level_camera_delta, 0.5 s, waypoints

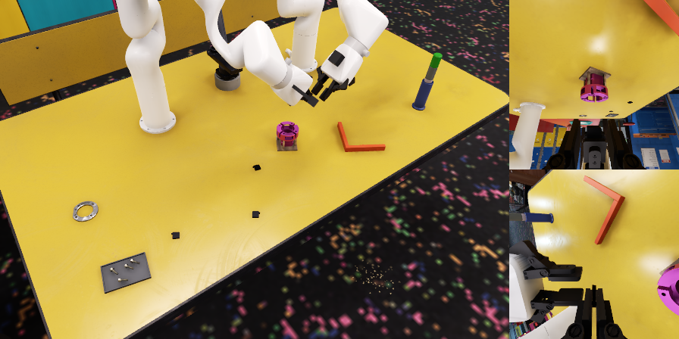R 165 742 1021, 58 71 39, -59 70 -40, 4. L 220 751 1060, -59 70 -41, 57 0 -82, 31. Camera 1674, 0 73 69, 100 -1 0

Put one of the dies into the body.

R496504494474472493496 L525485525462546473500
